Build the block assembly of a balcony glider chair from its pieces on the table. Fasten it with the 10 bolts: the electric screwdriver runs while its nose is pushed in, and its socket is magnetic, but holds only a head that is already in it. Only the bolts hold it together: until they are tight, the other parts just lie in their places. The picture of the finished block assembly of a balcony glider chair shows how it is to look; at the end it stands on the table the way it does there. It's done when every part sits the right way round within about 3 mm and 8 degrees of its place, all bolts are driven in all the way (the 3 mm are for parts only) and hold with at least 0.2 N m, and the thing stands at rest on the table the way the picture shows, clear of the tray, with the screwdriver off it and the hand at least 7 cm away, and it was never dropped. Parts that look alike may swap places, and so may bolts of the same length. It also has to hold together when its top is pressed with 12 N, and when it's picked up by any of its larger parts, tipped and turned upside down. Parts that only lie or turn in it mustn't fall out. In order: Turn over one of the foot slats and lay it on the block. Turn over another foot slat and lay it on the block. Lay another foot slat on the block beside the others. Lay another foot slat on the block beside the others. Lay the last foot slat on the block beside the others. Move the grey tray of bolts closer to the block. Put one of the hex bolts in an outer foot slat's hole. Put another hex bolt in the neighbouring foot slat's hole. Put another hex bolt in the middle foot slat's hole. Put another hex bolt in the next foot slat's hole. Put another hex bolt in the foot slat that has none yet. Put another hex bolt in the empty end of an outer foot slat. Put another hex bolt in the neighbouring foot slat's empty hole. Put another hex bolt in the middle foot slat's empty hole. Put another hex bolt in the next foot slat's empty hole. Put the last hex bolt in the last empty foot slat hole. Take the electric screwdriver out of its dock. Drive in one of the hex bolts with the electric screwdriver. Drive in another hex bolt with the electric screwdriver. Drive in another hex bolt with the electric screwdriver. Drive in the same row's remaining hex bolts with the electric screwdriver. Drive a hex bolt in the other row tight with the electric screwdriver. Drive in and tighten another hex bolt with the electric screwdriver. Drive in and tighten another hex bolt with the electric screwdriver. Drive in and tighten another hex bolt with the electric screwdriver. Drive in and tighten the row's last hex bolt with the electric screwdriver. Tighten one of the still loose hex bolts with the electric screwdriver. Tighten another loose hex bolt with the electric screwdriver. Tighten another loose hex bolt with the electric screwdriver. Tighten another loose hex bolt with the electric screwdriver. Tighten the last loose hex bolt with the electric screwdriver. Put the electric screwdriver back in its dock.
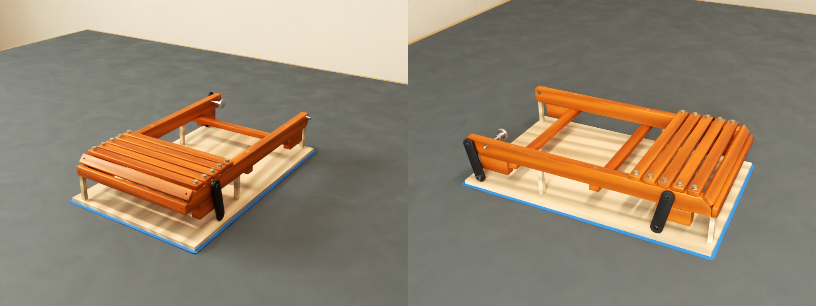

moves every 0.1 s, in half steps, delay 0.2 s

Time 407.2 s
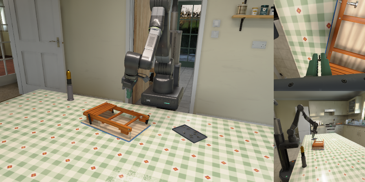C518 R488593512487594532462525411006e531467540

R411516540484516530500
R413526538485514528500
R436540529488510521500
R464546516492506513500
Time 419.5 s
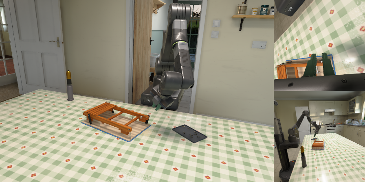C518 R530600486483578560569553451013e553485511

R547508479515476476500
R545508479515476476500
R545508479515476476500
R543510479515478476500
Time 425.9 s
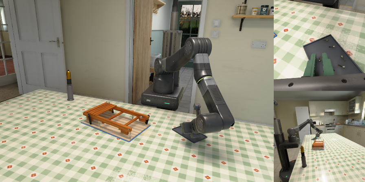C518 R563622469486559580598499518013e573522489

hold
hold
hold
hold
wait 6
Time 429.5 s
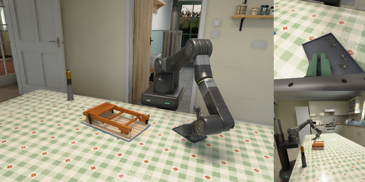C518 R563624470485559579598499519006e574523489

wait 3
R498500504
R498488504
R498472504498502500500
R487454509493506505500
R474444513489512511500
R464448520484518516500
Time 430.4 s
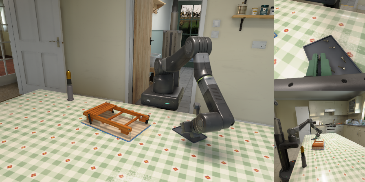C518 R563620470486560579598500518006e573521490

R457460521483520522500
R457468523485522524500
R457472523485522526500
R455474525485522526500
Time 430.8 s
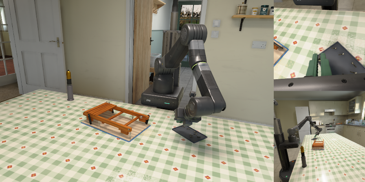C518 R554609474487567573598517502006e567505497

R455476525485524526500
R455480525485524524500
R455482525485524524500
R453484525485524524500
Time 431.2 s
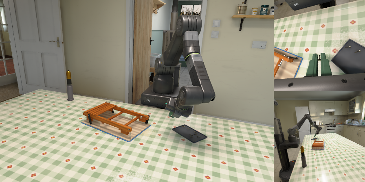C518 R544605480486572568592535482006e561495503

R453486525485524524500
R453486523485524524500
R453488523485524524500
R451488525483526524500
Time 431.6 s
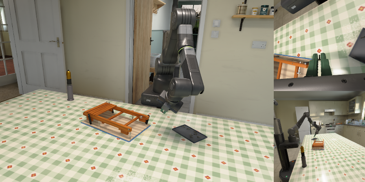C518 R534602485484576562579548461006e556488509

R451488527483526522500
R450488529483524522500
R449490526483524522500
R449490526483526522500
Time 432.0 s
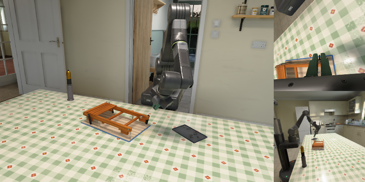C518 R525599489482580557563554444006e552484513

R451488527484528520500
R451488527484526520500
R451488527484526520500
R448490528484526520500
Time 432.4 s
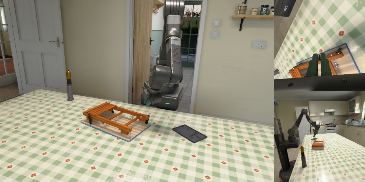C518 R515597495480584551541554427006e546478519

R448490528484526520500
R448492528482528520500
R449492526482528520500
R448492528482528518500
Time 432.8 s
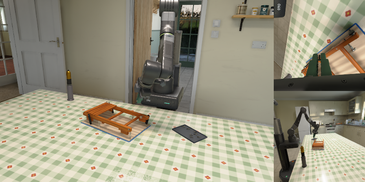C518 R502595502477587544514548413006e540473527

R450492531482528518500
R448494530482528518500
R449494526482528518500
R447498526480528516500
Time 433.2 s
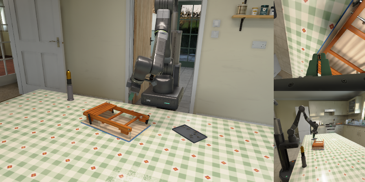C518 R493594507474589538492538408006e537470532

R446502528480528516500
R444506530480528516500
R444508530480528514500
R442510532480528514500
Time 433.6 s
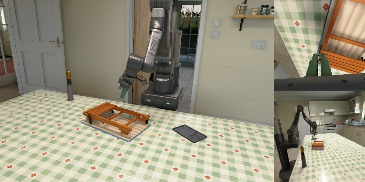C518 R481594513471590532469522408006e531468537

R446514532480526514500
R461530524485520512500
R476542515491514509500
R489538507
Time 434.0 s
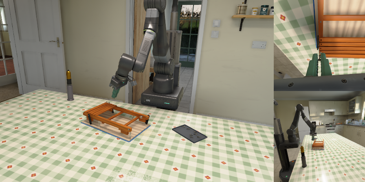C518 R468599520467591524448504415006e523469540

R498526504498502502500
R502514500
R502506500
R502502500
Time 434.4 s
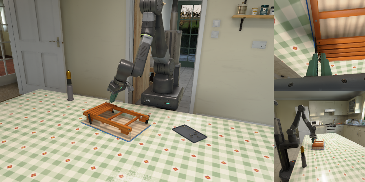C518 R467605521466591524445501417006e519472536

hold
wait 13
R500502500
R500506500
R498506500
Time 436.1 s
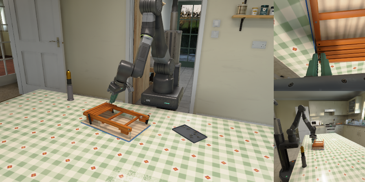C518 R467606520466591524445501416006e519473536

hold
R500500502
R502500504
hold
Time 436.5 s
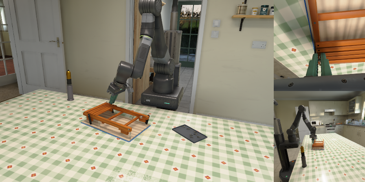C518 R466607520466591524445501416006e518473535

R500500502
R500502500
R502502500
hold
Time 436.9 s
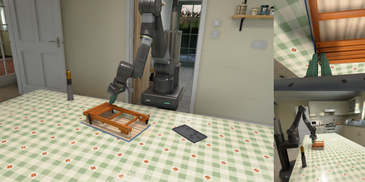C518 R466607520466591524445501416006e518474535

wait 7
R502500500
hold
hold
hold
hold
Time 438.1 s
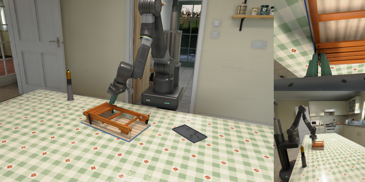C518 R467608520466591524445501416006e518474534

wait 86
R500498502500500500514
R500498502500500500507
hold
hold
R504494500
R508482497
R517470494502496500500
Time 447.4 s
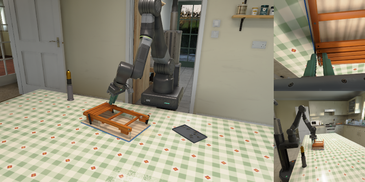C518 R467607520466591524445501416013e518474535

R529464489504488496500
R536464488509480493500
R538474488513472493500
R538484488515468494500
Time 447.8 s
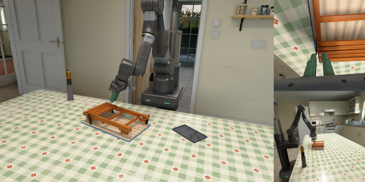C518 R470602519466591524448503414013e523471537

R535490490517468494500
R535492492517468494500
R537494490517466492500
R537494490517466492500
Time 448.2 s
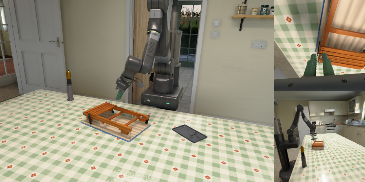C518 R477598516465590526469515406013e529468538

R535494490515468494500
R535494490515468494500
R538496488517468494500
R538498488517468494500
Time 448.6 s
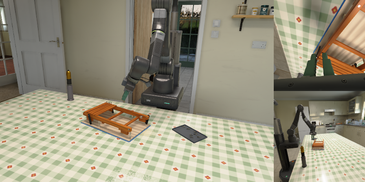C518 R486597513462588528497529404013e535468537

R538500488517468492500
R538500488517468492500
R536500488517468494500
R536502488517468494500
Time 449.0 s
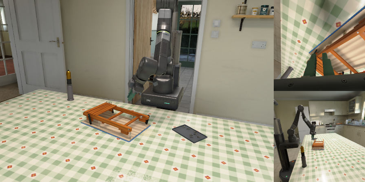C518 R493596510460587529519539410013e539468535

R536502488519468494500
R538502486519468494500
R538502486519468492500
R538502488519468492500
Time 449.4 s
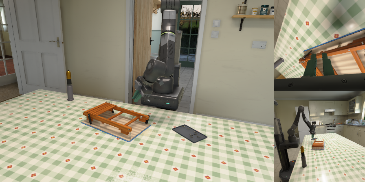C518 R502597507456585531544550425013e546470532

R536504486517468494500
R534504486517468494500
R534504486519470494500
R536502488519470494500
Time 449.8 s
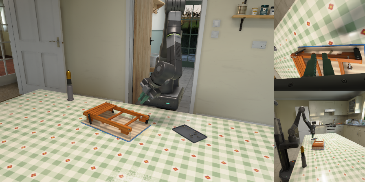C518 R510598503453583531562556446013e551471529

R538502488519468494500
R537504490521468494500
R535506490521470494500
R535506490519470494500
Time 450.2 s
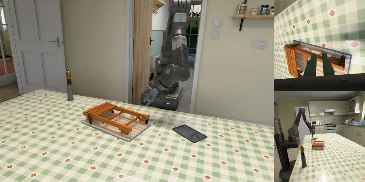C518 R517598500449580531575559470013e557474526

R537504490519470494500
R539504490521470494500
R539506490521470494500
R537506492521470496500
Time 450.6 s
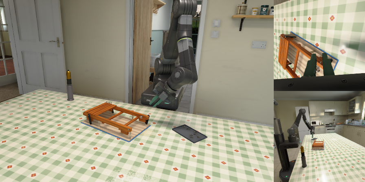C518 R526600497445578531581558497013e564476524

R537506494521470496500
R537506494523470495500
R537504494523470495500
R537506492523470497500
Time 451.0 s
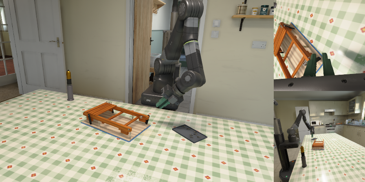C518 R534601495441574531580554525013e571479522

R537506492523472497500
R535508492523472497500
R535508492523470495500
R535508490523470495500
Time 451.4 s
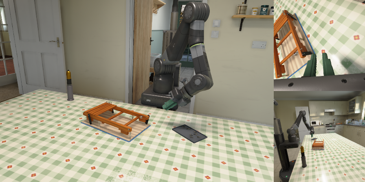C518 R542603493436571530574545551013e578482520

R537508490523472497500
R537512490522472499500
R537514490522472499500
R536516488525472497500
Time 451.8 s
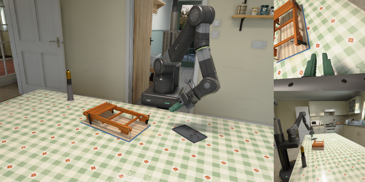C518 R551605490432568527561532572013e585486519

R538516488525472497500
R538518488524472499500
R538520488524472499500
R535526490524474501500
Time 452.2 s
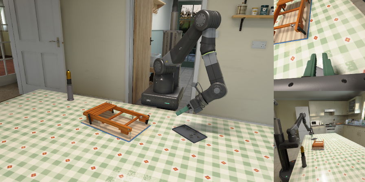C518 R559609487428564524544516588013e593492517

R531536491520478502500
R523542493516484504500
R510536497508492501500
R502526500
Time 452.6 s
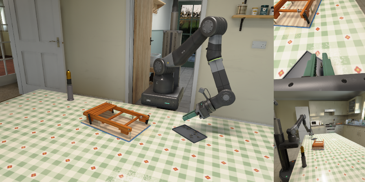C518 R567616485423560521528501596013e601501514

hold
hold
hold
hold
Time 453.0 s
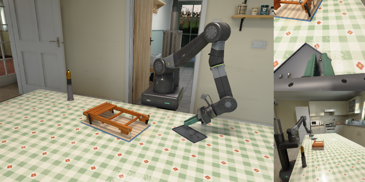C518 R567620484422559521526499597013e602504513

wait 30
R498504504
R493510505
R491514507
R493516505
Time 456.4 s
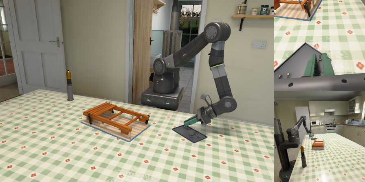C518 R567621485422559521526499597013e602504513

R496512502
hold
hold
hold
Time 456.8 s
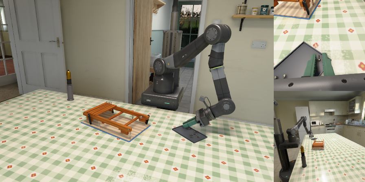C518 R566624485422559521526499597013e602506511

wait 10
R500502502500500500487
hold
hold
hold
hold
